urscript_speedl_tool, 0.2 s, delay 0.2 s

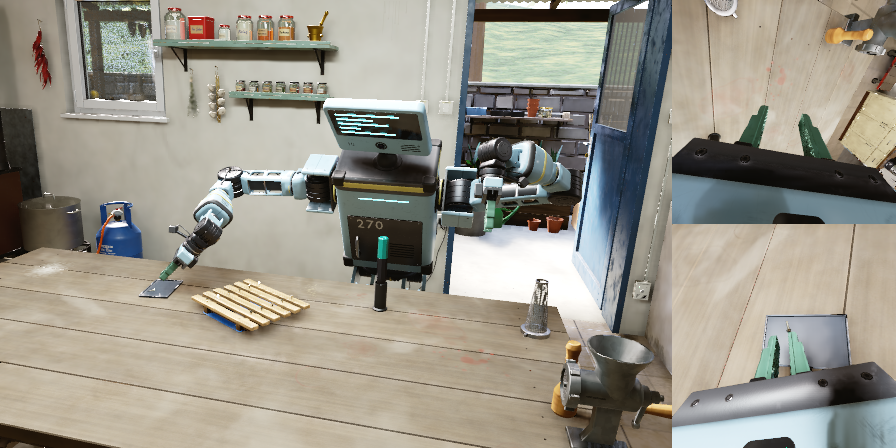R -549 629 1619, -69 71 -12, -17 0 99, 14. L 422 363 1358, -10 91 -41, -22 -42 -88, 44. Base. Camera 691, 1 26 97, 100 -3 0

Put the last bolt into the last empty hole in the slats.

speedl(in_tool([-0.010, 0.002, 0.014, -0.01, 0.01, -0.01]), a=5) # right
rq_move(222) # right
speedl(in_tool([0.000, 0.000, 0.000, 0.00, 0.00, 0.00]), a=5) # left
rq_move(154) # left
set_base([0.000, 0.000, 0.00])
